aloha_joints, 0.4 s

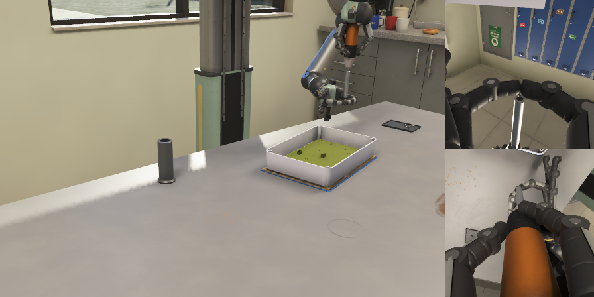R joints 102 -4 -108 98 -69 11 -18, 408 91 299, -4 0 -100, -86 -50 4, 30, tips 0 -20 144, 23 8 147, 0 27 146, -23 8 147. L joints 15 36 -103 85 72 8 -47, 404 87 128, 87 -49 0, 49 87 -1, 0, tips 0 9 129, 23 -78 145, 0 -6 131, -23 -86 142. Torso joints 886. Base. Camera 1288 -1117 514, -73 58 -35, 62 78 1
[0.254, 0.633, -1.805, 1.480, 1.257, 0.148, -0.814, 0.00, 0.000, 0.009, 0.129, 0.023, -0.078, 0.145, 0.000, -0.006, 0.131, -0.023, -0.086, 0.142, 1.778, -0.070, -1.891, 1.707, -1.198, 0.198, -0.320, 0.24, 0.000, -0.020, 0.144, 0.023, 0.008, 0.147, 0.000, 0.027, 0.146, -0.023, 0.008, 0.147, 0.886, 0.000, 0.000, 0.000]

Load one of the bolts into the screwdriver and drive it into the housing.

[0.254, 0.632, -1.805, 1.480, 1.258, 0.148, -0.814, 0.00, 0.000, -0.004, 0.120, 0.023, -0.078, 0.145, 0.000, 0.013, 0.117, -0.023, -0.089, 0.140, 1.772, -0.072, -1.895, 1.708, -1.195, 0.190, -0.319, 0.12, 0.000, 0.006, 0.131, 0.023, -0.004, 0.142, 0.000, 0.008, 0.139, -0.023, -0.002, 0.143, 0.886, 0.000, 0.000, 0.000]
